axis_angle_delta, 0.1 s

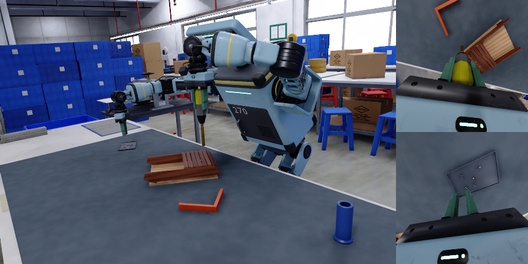R 534 -570 94, -1 4 -100, -64 -77 -3, 17. L 510 154 322, 0 0 -100, 10 -100 0, 33. Base. Camera 1129 1002 513, -56 -79 -27, -80 59 -8

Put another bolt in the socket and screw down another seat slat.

right position: 0.6 -1.0 -2.1; rotation: -0.47 -0.06 -0.88 5.2
left position: 0.0 0.0 -0.1; rotation: 0.03 0.99 0.10 0.1; gripper: 0.0
